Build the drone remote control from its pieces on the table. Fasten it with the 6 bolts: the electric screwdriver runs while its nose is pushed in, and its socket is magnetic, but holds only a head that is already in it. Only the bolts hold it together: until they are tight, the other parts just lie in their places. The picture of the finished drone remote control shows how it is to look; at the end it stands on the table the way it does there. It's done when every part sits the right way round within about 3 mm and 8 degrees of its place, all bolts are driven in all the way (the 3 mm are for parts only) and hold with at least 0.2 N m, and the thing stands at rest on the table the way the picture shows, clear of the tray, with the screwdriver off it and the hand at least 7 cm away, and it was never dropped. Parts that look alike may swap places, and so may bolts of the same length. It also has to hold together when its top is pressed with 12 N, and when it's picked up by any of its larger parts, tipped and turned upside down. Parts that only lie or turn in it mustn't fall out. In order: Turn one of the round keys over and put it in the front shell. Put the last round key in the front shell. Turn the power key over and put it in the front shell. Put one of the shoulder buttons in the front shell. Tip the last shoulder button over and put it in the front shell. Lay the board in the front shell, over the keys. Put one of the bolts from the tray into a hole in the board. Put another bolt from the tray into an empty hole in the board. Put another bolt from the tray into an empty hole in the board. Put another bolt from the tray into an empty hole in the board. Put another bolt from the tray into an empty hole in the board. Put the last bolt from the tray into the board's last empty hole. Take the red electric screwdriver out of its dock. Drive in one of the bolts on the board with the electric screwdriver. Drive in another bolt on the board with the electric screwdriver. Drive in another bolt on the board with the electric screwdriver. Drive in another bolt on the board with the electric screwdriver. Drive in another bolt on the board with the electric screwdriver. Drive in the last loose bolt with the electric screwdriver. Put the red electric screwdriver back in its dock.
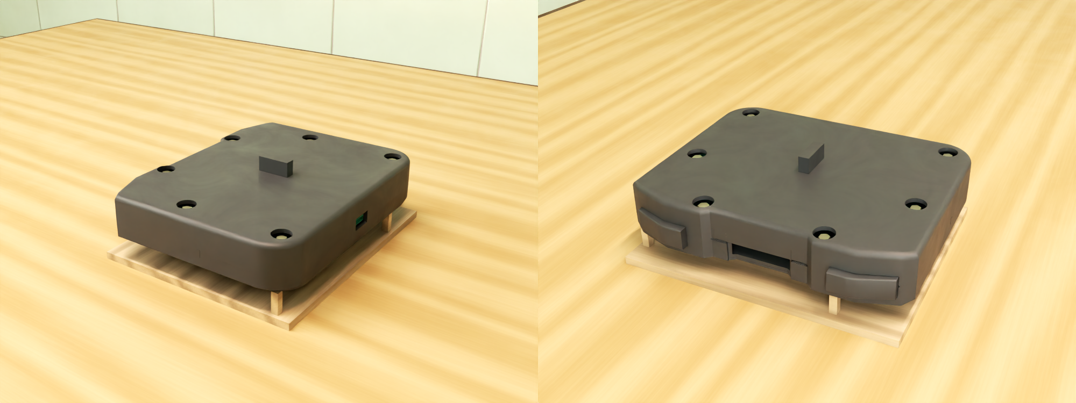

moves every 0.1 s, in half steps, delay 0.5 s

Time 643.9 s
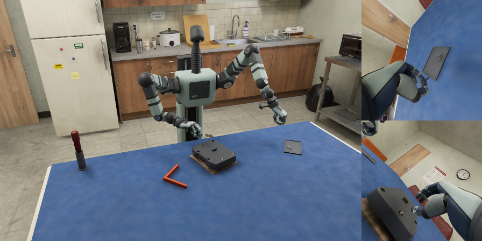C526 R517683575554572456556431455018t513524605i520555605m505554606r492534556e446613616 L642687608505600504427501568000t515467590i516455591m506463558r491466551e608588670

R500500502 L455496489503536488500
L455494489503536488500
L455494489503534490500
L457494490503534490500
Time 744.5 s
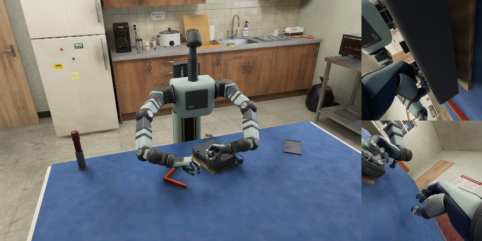C526 R509687498558581492580442489018t513524605i520555605m505554606r492534556e447645563 L527696537419546463542500409000t515467590i516455591m506463557r491465552e589650590

L502498504t500501500i500499500
hold
Lt500502500i500498500
Lt500502500i500498500
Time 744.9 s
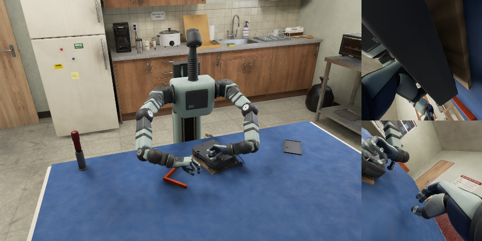C526 R509687498558581492580442489018t513524605i520555605m505554606r492534556e447645563 L527696537415536461542501409000t515467590i516455591m506463557r491465552e591654592

Lt500505500i499495500
Li499495500
Li499495500
Li500499500
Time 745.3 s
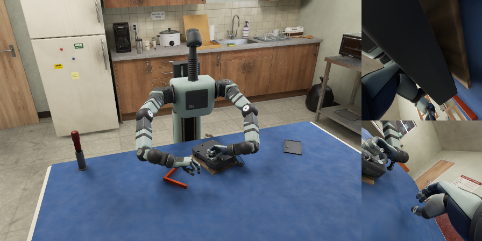C526 R509687498558581492580442489018t513524605i520555605m505554606r492534556e447645563 L527696537415534461542500409000t515467590i516454591m506463557r491465552e592656592

L500494504
L502484504500500498500
L500470504503500492500t500501500i500499500m500500502r500500501
L498458504508500483500m500500503r500501502
